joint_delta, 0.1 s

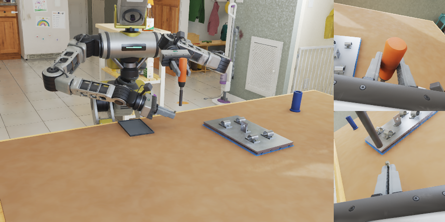R joints 70 34 -84 91 -63 23 -38, 520 44 812, 27 90 -36, 93 -34 -15, 3. L joints 79 27 -66 118 22 -96 70, 538 74 983, 92 0 -38, 0 -100 0, 30. Torso joints 252. Base. Camera 1709 -435 1285, -88 34 -34, 34 94 4

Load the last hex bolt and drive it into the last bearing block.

R426475582481519496361498 L500500500501500499500490 B500500500
